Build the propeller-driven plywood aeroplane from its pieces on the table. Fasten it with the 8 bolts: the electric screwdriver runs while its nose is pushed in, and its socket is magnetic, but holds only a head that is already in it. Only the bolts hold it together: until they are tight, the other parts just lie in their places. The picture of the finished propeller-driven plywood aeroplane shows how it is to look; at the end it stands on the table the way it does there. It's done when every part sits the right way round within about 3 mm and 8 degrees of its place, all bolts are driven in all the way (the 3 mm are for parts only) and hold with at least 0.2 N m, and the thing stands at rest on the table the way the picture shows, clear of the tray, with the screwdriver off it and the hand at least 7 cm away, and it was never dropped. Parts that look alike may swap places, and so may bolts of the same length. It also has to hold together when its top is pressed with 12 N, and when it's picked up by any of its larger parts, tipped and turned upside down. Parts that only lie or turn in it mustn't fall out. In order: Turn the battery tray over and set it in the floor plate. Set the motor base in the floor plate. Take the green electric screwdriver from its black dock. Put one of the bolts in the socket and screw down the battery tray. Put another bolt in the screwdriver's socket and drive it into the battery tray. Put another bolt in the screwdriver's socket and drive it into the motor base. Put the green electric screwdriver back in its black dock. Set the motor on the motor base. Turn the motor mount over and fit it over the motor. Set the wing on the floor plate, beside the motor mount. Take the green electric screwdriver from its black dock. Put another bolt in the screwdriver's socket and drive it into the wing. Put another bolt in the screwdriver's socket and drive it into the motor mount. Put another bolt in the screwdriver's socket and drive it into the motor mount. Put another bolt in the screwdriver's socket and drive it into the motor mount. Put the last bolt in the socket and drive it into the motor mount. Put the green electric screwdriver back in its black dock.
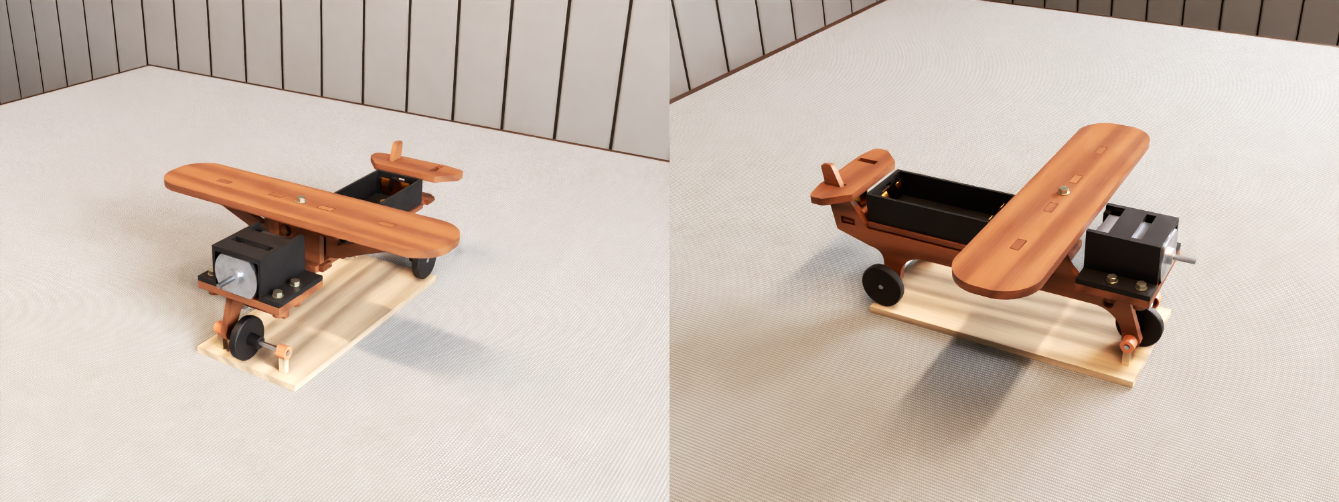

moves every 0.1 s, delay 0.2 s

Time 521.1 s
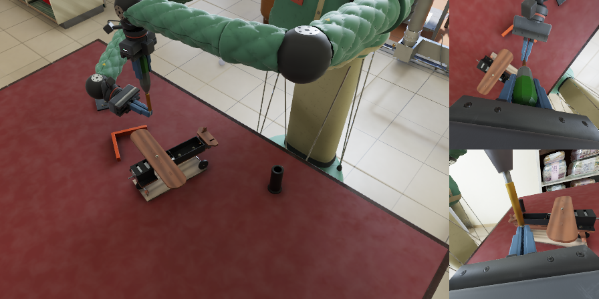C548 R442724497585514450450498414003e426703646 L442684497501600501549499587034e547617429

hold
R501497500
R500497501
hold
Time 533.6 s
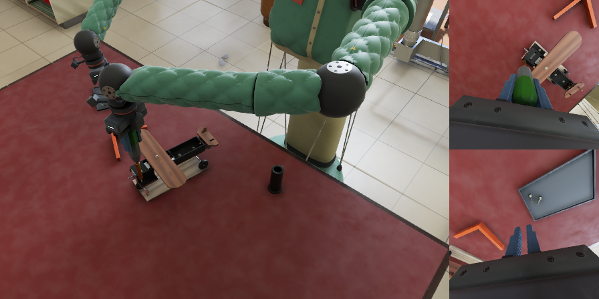C548 R392746546516598492495509599012e419659670 L440700437501600501549499587034e564629416

R489512512506519507500 L501498501
R494511506503511505500
R499508502e496505491
R502504500
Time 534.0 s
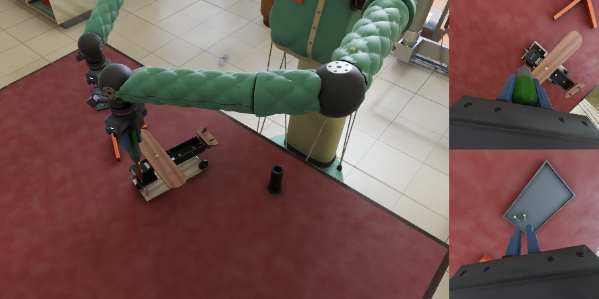C548 R386751553502600501530498596012e420659671 L440700437501600501549499587034e564629416

hold
hold
hold
hold
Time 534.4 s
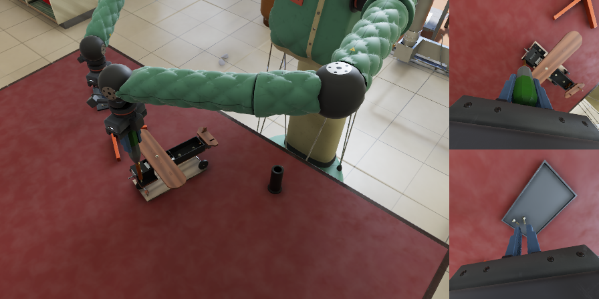C548 R386753553501600502531498595012e420659671 L440700437501600501549499587034e564629416

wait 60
R501499500
R501501501500501500500 L502499501
R500504502 L502501502
R499508502500502500500 L502501501
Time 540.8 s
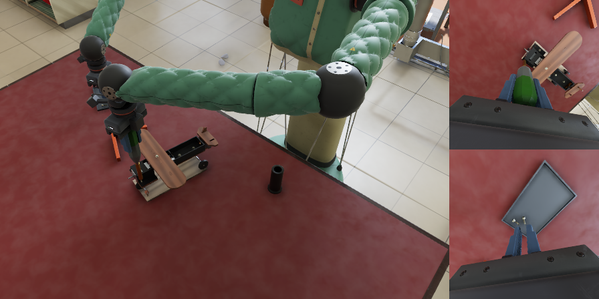C548 R386753553501600502531498595012e419659671 L440700437501600501549499587034e564629416

R498511501 L502501501
R499511501500502500500 L502500500
R501509501 L502500500
R502506501 L502499500
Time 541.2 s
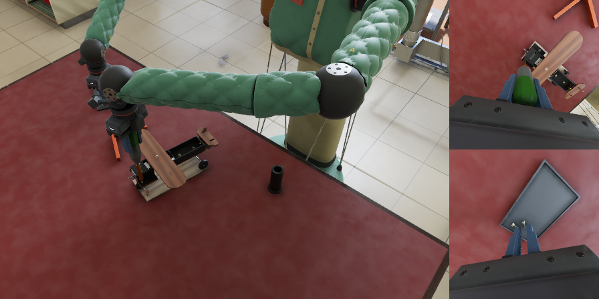C548 R385758554501600502533498594012e419661670 L440702438501600501549499587034e564630416

R502503500500500501497 L502499501
hold
R502498500500500500505 L502499500
R501498501500500500507 L502499500
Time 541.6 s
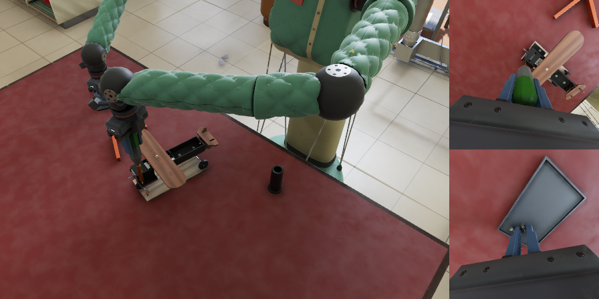C548 R385761554501600502535498594012e419662670 L440703438501600501549499587034e564631416

L502499500
R502500501500500500515
R503500502
R501498500
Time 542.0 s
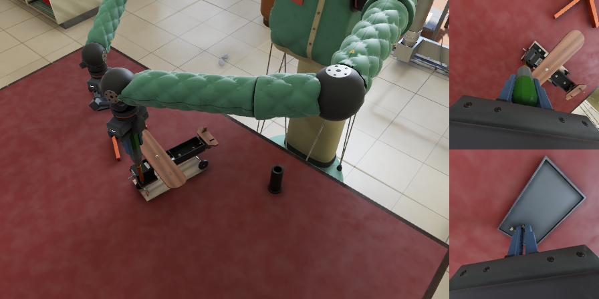C548 R385761554501600502535498594006e419662670 L440703438501600501549499587034e564631416

R500498499500500500496
hold
hold
hold
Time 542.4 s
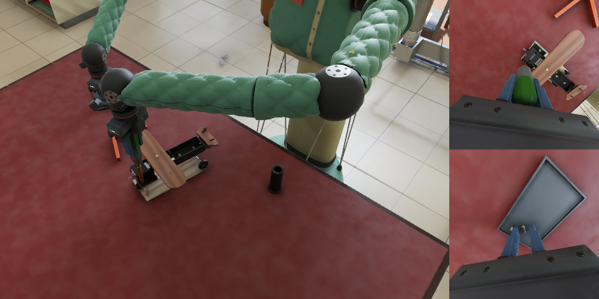C548 R385761554501600502535498594015e419662670 L440704438501600501549499587034e564631416

hold
hold
hold
hold
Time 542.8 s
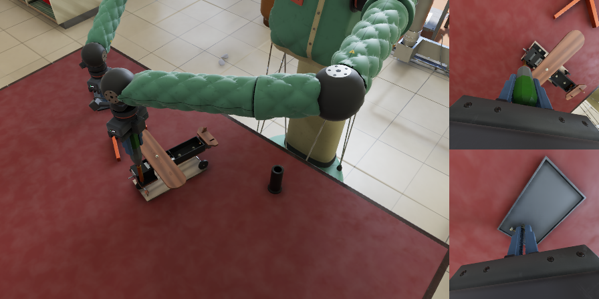C548 R385761554501600502535498594006e419662670 L440703438501600501549499587034e564631416

hold
R502498500500500500506
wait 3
R501496501
R501492501
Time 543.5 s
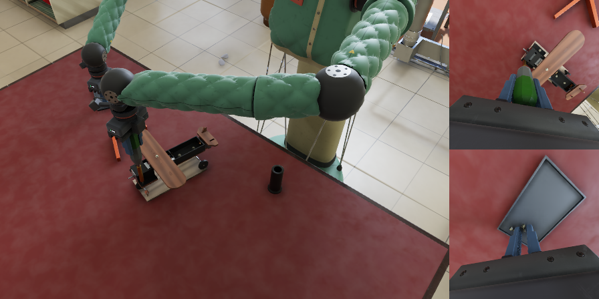C548 R385761554501600502535498594012e419662670 L440703438501600501549499587034e564631416

R501486500
R502480499
R502480499
R502484500
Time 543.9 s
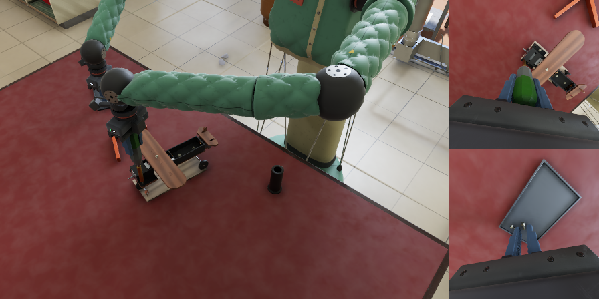C548 R385757554501600502535498594012e420661670 L440703438501600501549499587034e564631416

R501490501
hold
hold
hold
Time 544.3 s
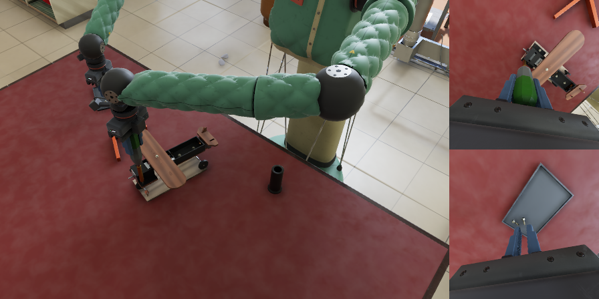C548 R385752554501600502535498594012e420659672 L440703438501600501549499587034e564631416

hold
hold
hold
hold
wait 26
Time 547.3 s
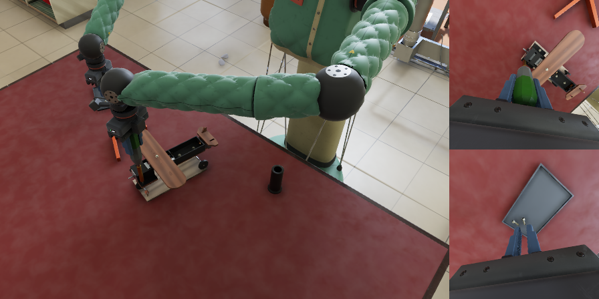C548 R385752554501600502535498594012e420659672 L440703438501600501549499587034e564631416

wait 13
R501500500
R501504500
R501508500
R501511500500499501500
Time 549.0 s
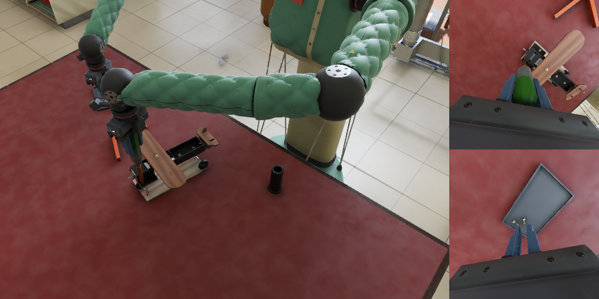C548 R385753554501600502535498594012e420659671 L440703438501600501549499587034e564631416

R501512500
R501512500
R501509500
R501507500
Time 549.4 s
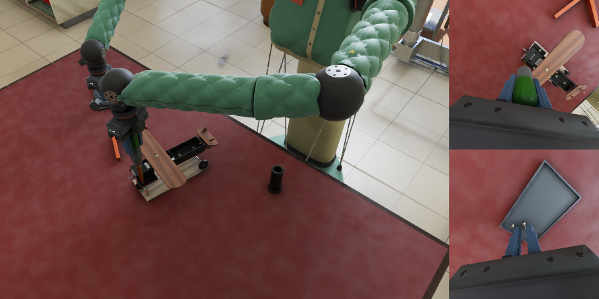C548 R385758554500600502534498594012e420661670 L440703438501600501549499587034e564631416

R500504501
R501501501
R501499501
R501499501500500500496
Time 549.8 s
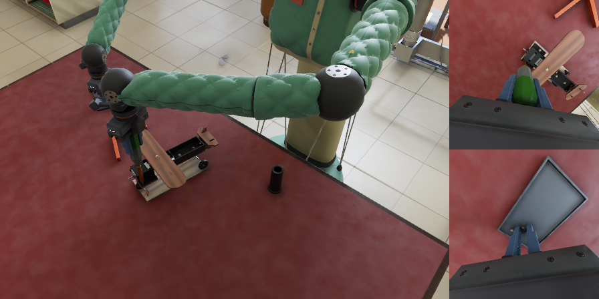C548 R384762554500600502534498594012e419662669 L440703438501600501549499587034e564631416

hold
hold
hold
R502498500500500500497
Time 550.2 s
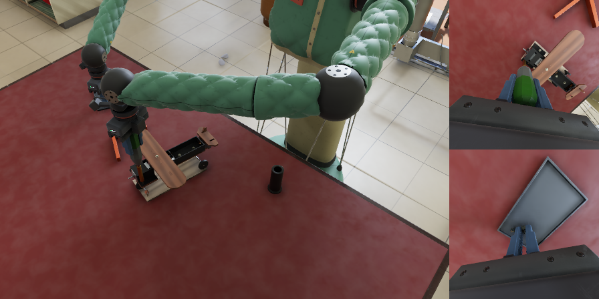C548 R384762554501600502534498594009e420662670 L440703438501600501549499587034e564631416

R502498500500500500507
hold
R501498501
R502497502
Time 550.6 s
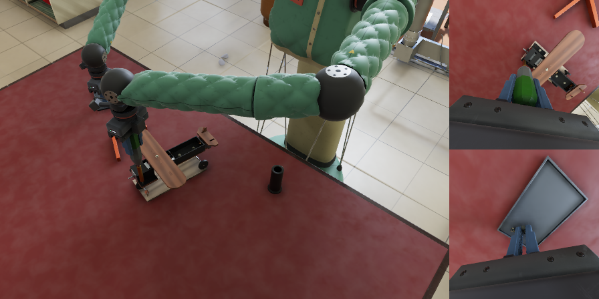C548 R385762554501600502534498594008e420662670 L440704438501600501549499587034e564631416

R502497503
R502498503500500500514
R502498501500500500504
hold
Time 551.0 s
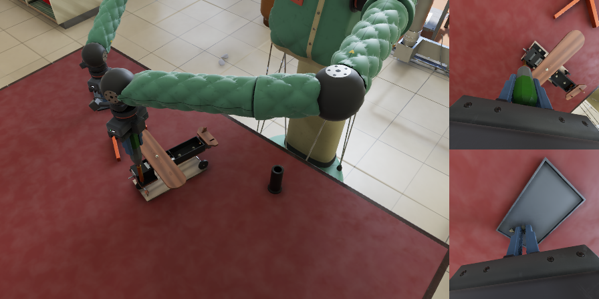C548 R385762555501600502534498594019e420662670 L440703438501600501549499587034e564631416

hold
hold
hold
hold
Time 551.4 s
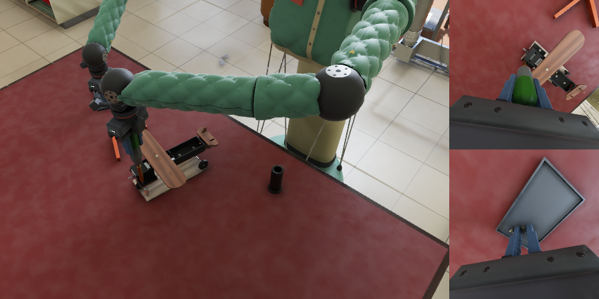C548 R385762555501600502534498594013e420662670 L440703438501600501549499587034e564631416

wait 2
R502498500
R504499500
R505499499
R505500499
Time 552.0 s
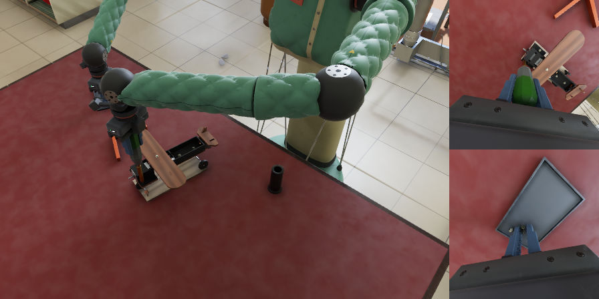C548 R385762555501600502534498594013e420662670 L440703438501600501549499587034e564631416

R504500499
R503501499
hold
R501499500
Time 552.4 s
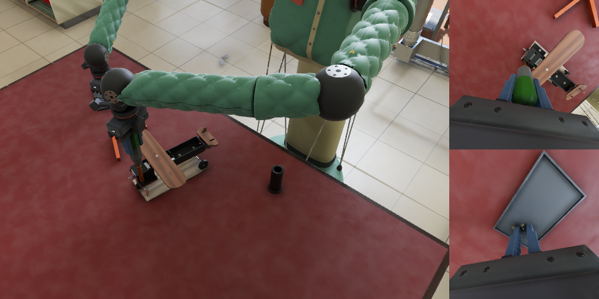C548 R387762555501600502534498594013e420662670 L440703438501600501549499587034e564631416

R501499500500500500487
hold
hold
hold
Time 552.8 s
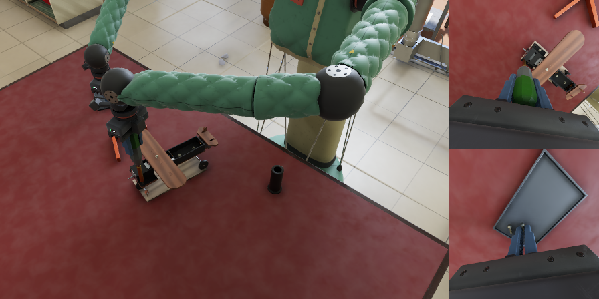C548 R387763555501600502534498594003e420663670 L440703438501600501549499587034e564631416

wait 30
R501496501 L502498500
R502493501 L502499500
R504487497499498500500 L501501500
R506482492498496500500 L501501500
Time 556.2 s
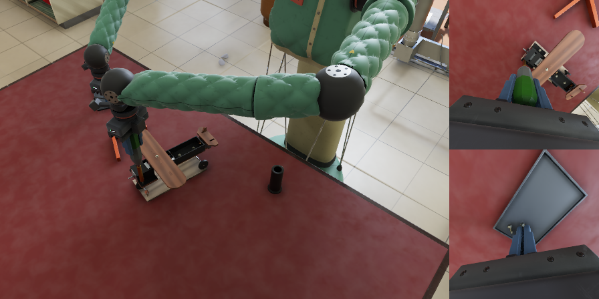C548 R387763555501600502534498594003e420663670 L440704438501600501549499587034e564631416

R511480484496492499500 L502501501
R518480475493486499500 L502501500
R524481468490481499500e495503489 L501502500
R527481464488478499500 L501503500
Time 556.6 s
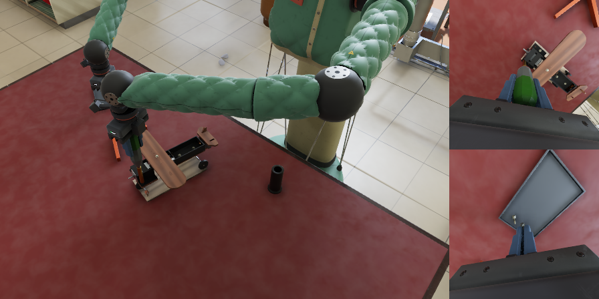C548 R389756551502600499527501596003e420661670 L440705438501600501549499587034e564632416

R529481462487477499500 L501503501
R529483463486478500500 L501503500
R529482461485478501500
R529481460485478502500
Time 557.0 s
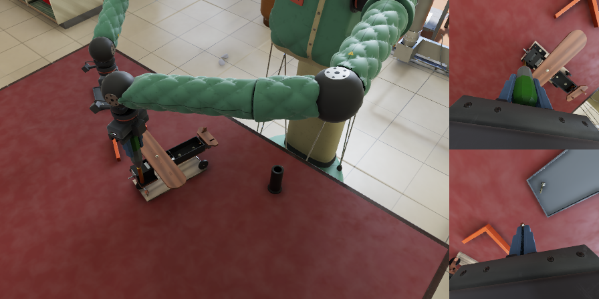C548 R400749536506598483496517598003e418662668 L440706438501600501549499587034e564633416

R528480460486479504500
R525480462485479505500e495509482 L501502500
R526481462484479505500
R526482462484480506500 L501503501
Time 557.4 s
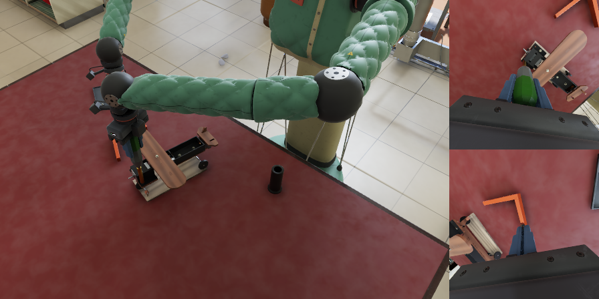C548 R413741518511593465464537586003e417665663 L440706438501600501549498587034e564633416

R527483461484481508500
R527483460484481509500
R528484460483482509500e496515475
R528487462483483509500
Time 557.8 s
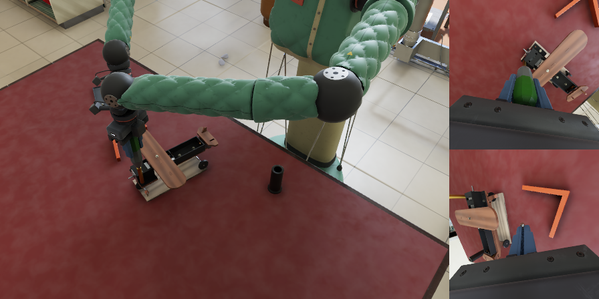C548 R424733500516584448436549559003e415669656 L440706438502600501549498587034e563633416

R528490462483483511500
R527493462483484512500
R527495463482485512500
R528496463482486513500e501521472 L502503501
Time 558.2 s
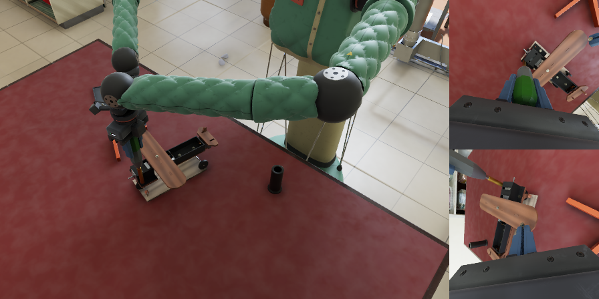C548 R436728482521571433416549526003e414676646 L440706438502600501549498587034e563633416

R527496464482487513500
R527494464482488514500
R528494464481489515500 L502503500
R529494464481489515500e504520467
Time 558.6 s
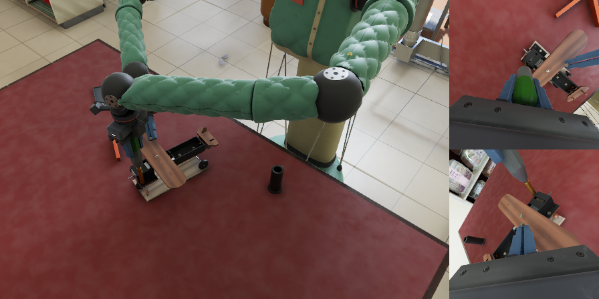C548 R447726466525556421406534494003e415684635 L440707438501600501549498587034e563633416

R526498469484491514500
R520501475487494511500 L501502501
R514504484491496507500
R508506493496498503500
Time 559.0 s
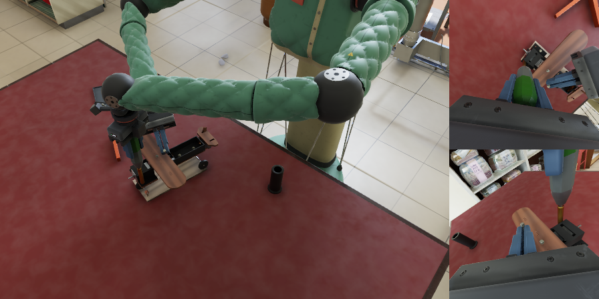C548 R459725450528539412404508473003e417693623 L440707438501600501549498587034e563633416

R504506498 L502502501
R502503500
R502501500 L502502501
R502501500 L501502501
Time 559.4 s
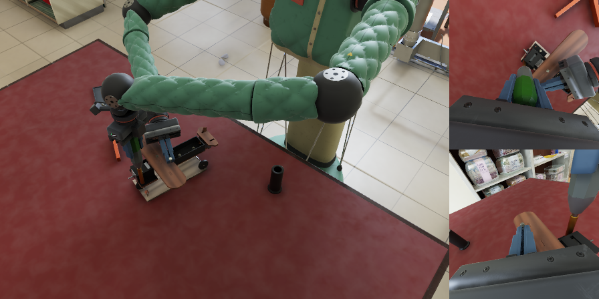C548 R462728446529534410405499469003e418697619 L440707438501600501549499587034e563633416

R503501500
Re498497494
L501502500
hold
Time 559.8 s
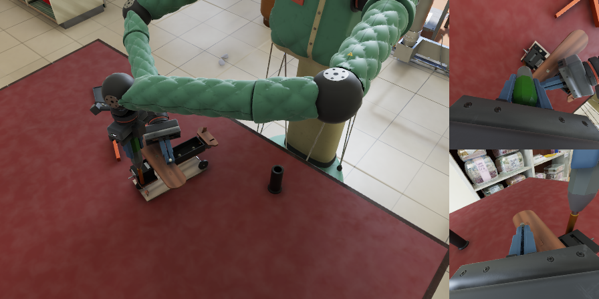C548 R462729446529534411405499469003e418697619 L440707438501600501549499587034e563633416

L502502500
L502503501
R503499500499500500500
hold
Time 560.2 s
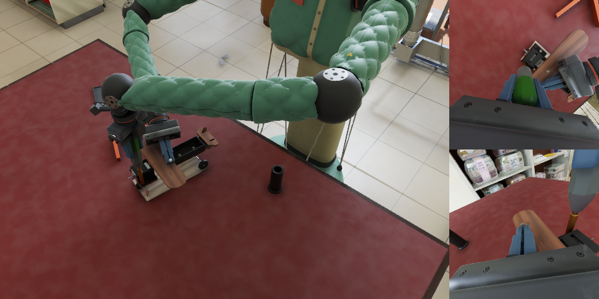C548 R462729446529534411405499469003e418697618 L440707438501600501549498587034e563633416

L502502501
hold
hold
hold
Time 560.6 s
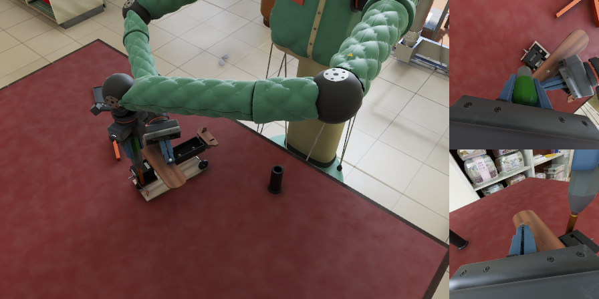C548 R462729446529534411405499469003e418697619 L440707438501600501549499587034e563633416

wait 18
R503500500
L502501501
R503501500 L502499501
L501497500
R503500499 L501495500
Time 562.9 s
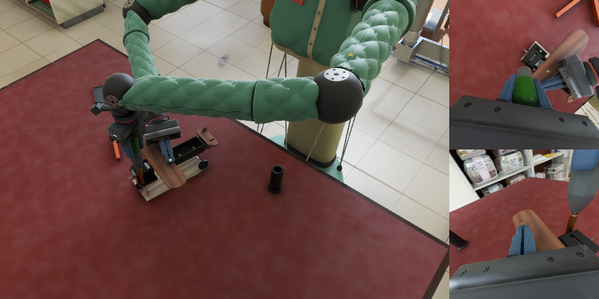C548 R462729446529534411405499469003e418697619 L440707438501600501549499587034e563633416

R503500499 L501493500
L501488501
L502481500
R505499500 L503474501
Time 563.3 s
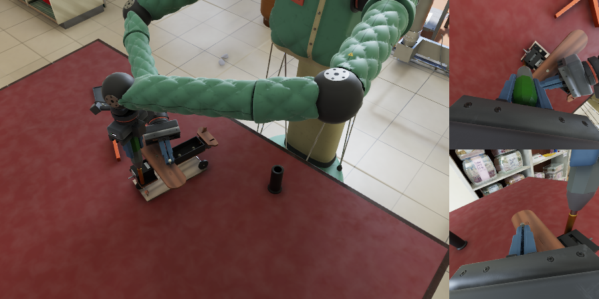C548 R462729445528535410405499470003e418698618 L440706438501600501549499587034e563633416

R505497500 L503467501
R504493501 L502463501
R503488502500499500500 L502461500
R500487507504497502500 L502467500
